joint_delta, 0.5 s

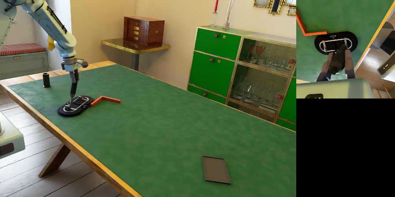R joints 4 22 14 118 -35 45 -105, 499 24 196, 10 -15 -98, -86 -51 -1, 28. Torso joints 492. Base. Camera -91 -993 640, 69 59 -42, 68 -73 8

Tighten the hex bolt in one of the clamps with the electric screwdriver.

R612533555462596525348472 B500500500
